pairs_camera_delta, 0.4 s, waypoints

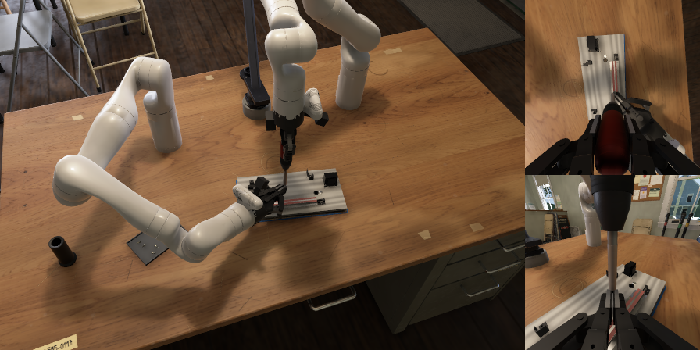R 47 45 1276, 64 -38 66, 74 52 -42, 2. L 63 -69 1165, 2 63 78, 6 78 -63, 32. Camera 1109, 0 -63 -77

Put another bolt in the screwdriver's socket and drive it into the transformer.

R: position x=+0 y=+0 z=+0 grip=-2 | L: position x=+0 y=+0 z=-1 rotation rx=-0.5 ry=-11.0 rz=-13.4 grip=-32
